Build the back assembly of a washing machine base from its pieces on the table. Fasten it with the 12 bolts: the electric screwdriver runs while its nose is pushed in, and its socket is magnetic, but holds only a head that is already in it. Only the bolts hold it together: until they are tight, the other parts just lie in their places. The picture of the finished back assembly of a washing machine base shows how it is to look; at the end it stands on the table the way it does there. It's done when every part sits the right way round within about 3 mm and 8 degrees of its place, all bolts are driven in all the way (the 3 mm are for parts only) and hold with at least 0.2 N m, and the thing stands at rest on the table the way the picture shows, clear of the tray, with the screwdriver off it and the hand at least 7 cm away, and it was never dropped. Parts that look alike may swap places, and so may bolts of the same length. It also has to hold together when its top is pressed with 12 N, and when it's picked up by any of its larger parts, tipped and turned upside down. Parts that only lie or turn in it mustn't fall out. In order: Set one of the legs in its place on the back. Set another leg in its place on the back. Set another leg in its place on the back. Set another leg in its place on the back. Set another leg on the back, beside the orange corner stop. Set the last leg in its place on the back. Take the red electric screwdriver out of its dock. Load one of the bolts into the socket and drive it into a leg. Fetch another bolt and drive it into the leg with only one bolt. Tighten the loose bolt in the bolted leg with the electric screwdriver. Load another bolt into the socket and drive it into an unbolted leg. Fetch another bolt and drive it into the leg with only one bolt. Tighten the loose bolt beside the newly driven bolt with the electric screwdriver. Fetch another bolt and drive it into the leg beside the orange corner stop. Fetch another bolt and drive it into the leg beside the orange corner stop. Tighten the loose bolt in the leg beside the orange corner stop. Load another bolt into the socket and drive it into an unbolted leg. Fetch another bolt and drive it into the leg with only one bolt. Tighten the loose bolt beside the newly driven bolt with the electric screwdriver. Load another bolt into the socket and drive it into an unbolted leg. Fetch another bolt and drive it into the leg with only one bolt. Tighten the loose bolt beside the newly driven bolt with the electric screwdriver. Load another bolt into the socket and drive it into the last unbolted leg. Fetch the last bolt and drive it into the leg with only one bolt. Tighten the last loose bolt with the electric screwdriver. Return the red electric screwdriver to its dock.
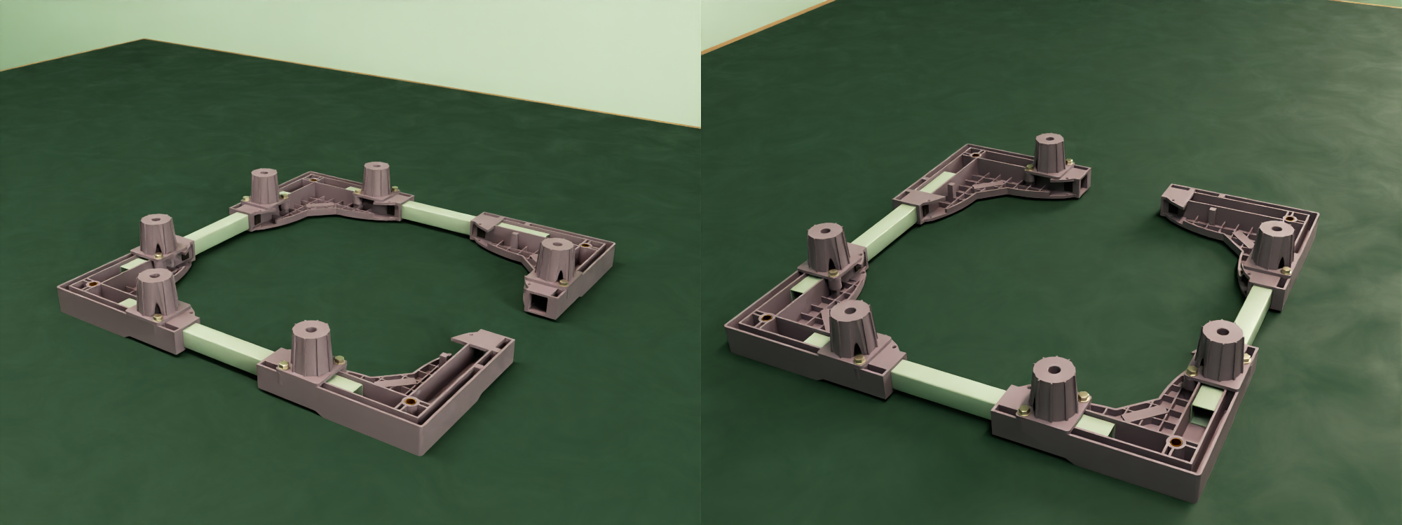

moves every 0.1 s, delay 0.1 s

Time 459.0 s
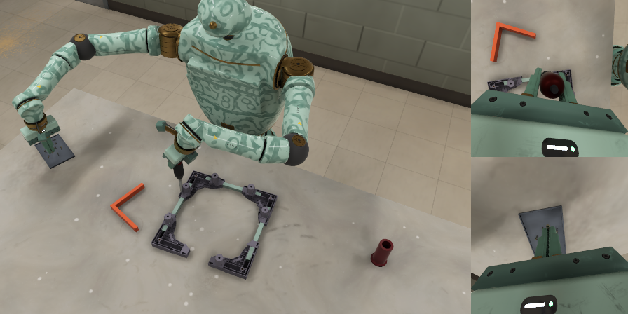C548 R335776506497600496427495432002e366710570 L455747465468591527564500577031e542718453

hold
hold
hold
hold
hold
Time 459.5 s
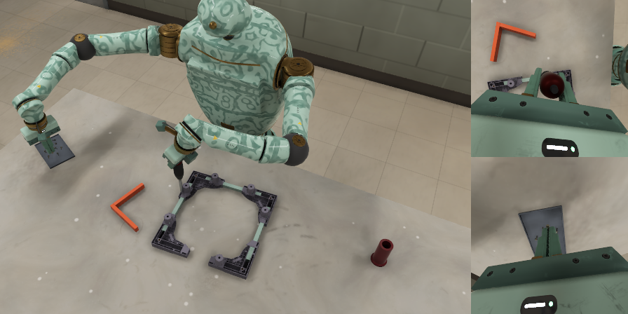C548 R335776506497600496427495432002e366710570 L455747465468591527564500577031e542718453

hold
hold
hold
hold
hold
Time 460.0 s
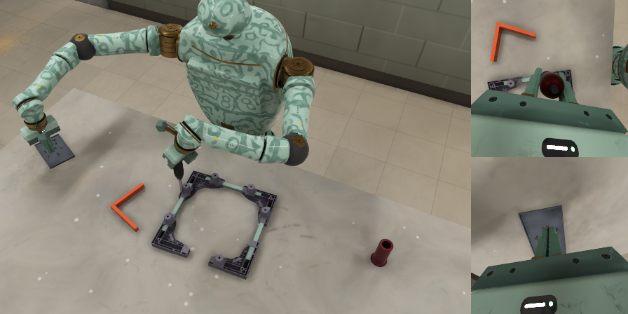C548 R335776506497600496427495432002e366710570 L455747465468591527564500577031e542718453

hold
hold
hold
hold
hold
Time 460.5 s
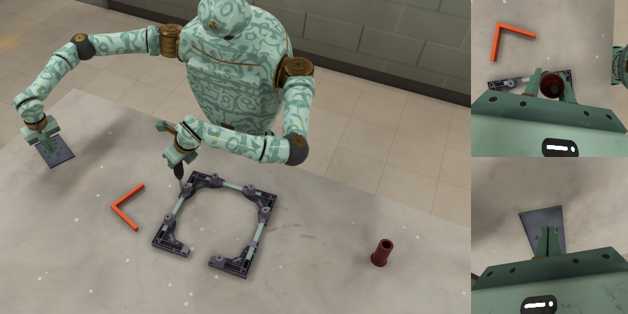C548 R335776506497600496427495432002e366710570 L455747465468591527564500577031e542718453

hold
hold
hold
hold
hold
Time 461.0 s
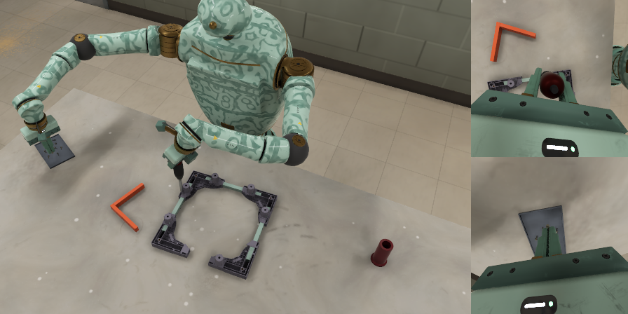C548 R335776506497600496427495432002e366710570 L455747465468591527564500577031e542718453

hold
hold
hold
hold
hold
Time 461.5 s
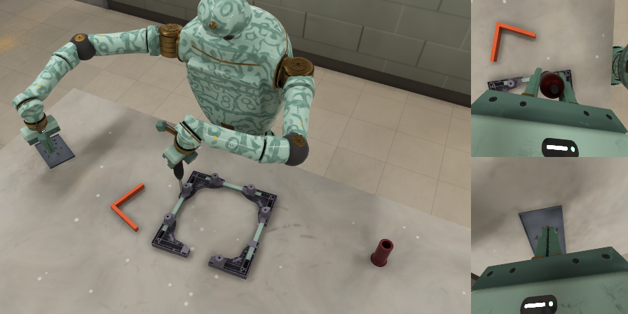C548 R335776506497600496427495432002e366710570 L455747465468591527564500577031e542718453

hold
hold
hold
hold
hold
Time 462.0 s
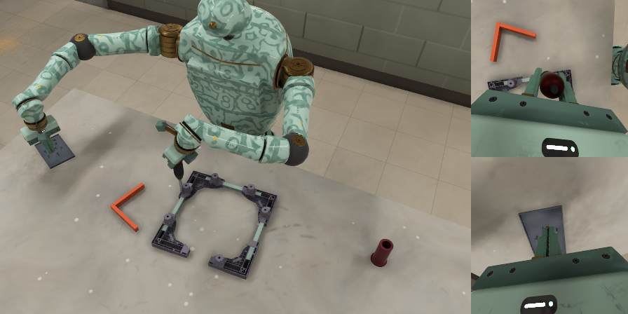C548 R335776506497600496427495432002e366710570 L455747465468591527564500577031e542718453

hold
hold
hold
hold
hold
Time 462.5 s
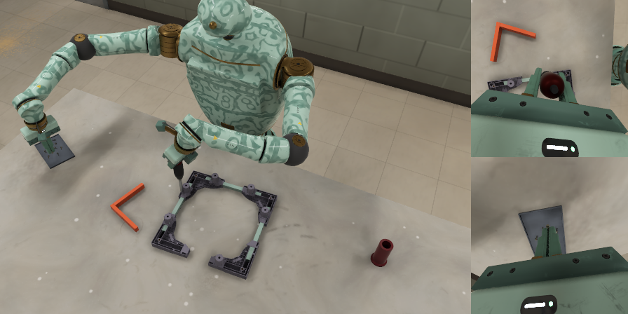C548 R335776506497600496427495432002e366710570 L455747465468591527564500577031e542718453

hold
hold
hold
hold
hold
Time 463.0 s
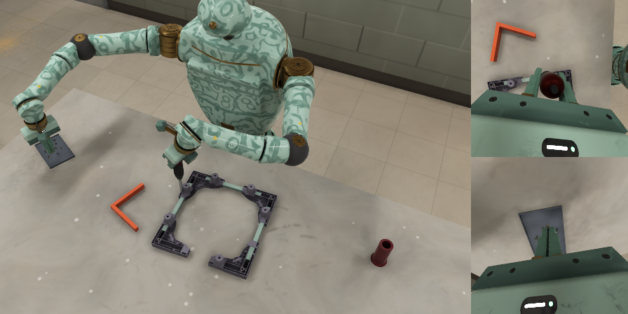C548 R335776506497600496427495432002e366710570 L455747465468591527564500577031e542718453

hold
hold
hold
hold
hold
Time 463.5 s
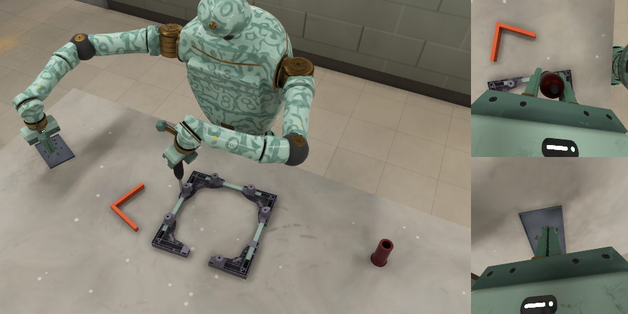C548 R335776506497600496427495432002e366710570 L455747465468591527564500577031e542718453

hold
R503498500 L500498501499500498500
R508498499499499498500 L498498502498500497500
R517497496498498496500 L496499505496500496500
R527496493496497494500 L494499507493500495500
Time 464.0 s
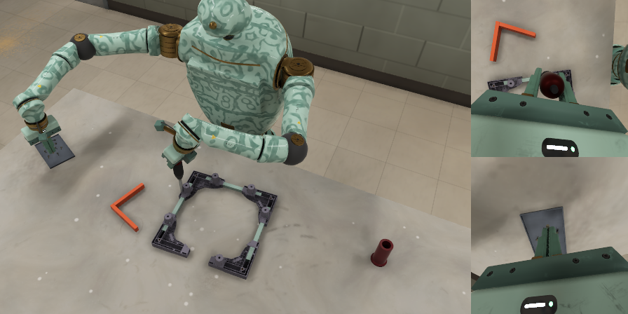C548 R338776505499600495428496431002e366710571 L454747465471592526564499577031e539716453

R538494490495496491500 L491500510491500493500
R547493488494495489500 L488502511490500491500
R552493487493495488500 L487503512489500490500
R554494486493494487500 L488504512489501491500
R555495486492494487500 L489505513489501491500
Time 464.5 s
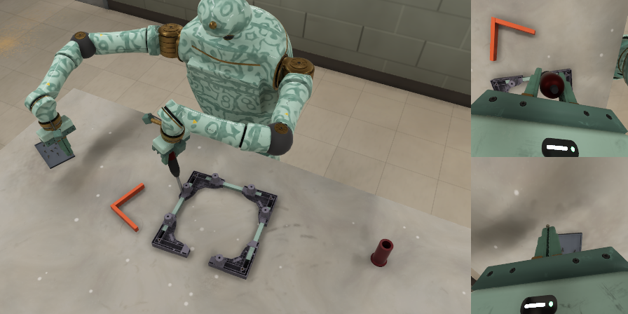C548 R360773499516598486433500426002e366712575 L449748471487599510564501577031e525707457

R554496487492495487500 L490506513489500492500
R555495488492495487500 L491505512490500492500
R554493489491495488500 L493502509492500494500
R555492488491495488500e500505501 L495496506495500496500
R555491489491495488500 L497488505497500498500
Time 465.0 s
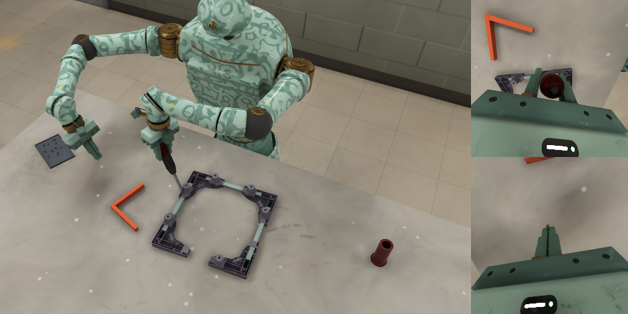C548 R388771492538589475441503419002e366715576 L444751476501600494565504576031e513700464

R556491489490495488500 L499480503500498502500
R556492489490495488500 L501475500503495507500
R555492488490495488500 L504473498506492514500
R556492488490495488500 L507473497510488520500
R553493488490496489500 L509473496514484524500
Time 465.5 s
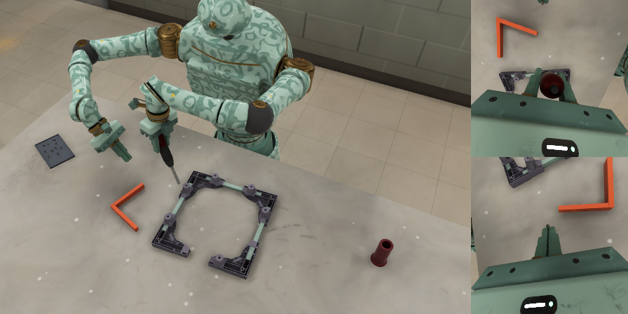C548 R416767486557574466449500414002e366721572 L444740476488599498557509581031e522697460

R548495489491497490500e504511487 L509472496517483527500
R537496491493498492500 L509471495519483527500
R525497494495499494500 L509471495520484526500
R514498497497499497500 L508477496519487523500e539534494
R506498499 L505485498516490518500
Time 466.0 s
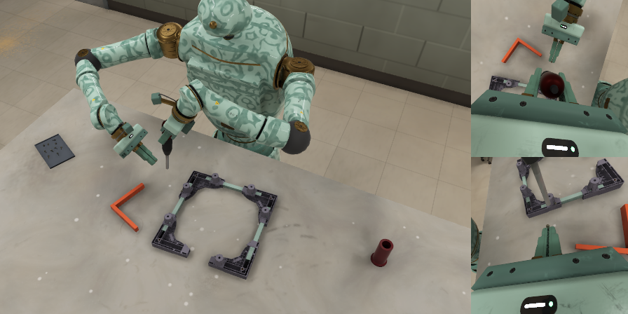C548 R435765482569561461453497412002e368725567 L448727474443580517528500596031e548711452

L502495500512493512500
L499503501507496507500
L497507502503499504500
R500500500 L497507503
L498504503501500500500
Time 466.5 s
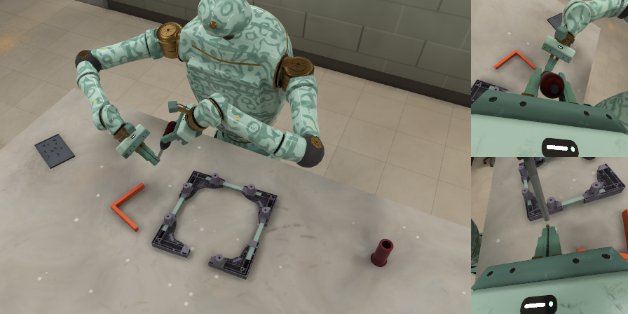C548 R436765482569561461453496412002e368725567 L448727474429567522520489597031e552720453

hold
hold
hold
L500499500
hold
hold
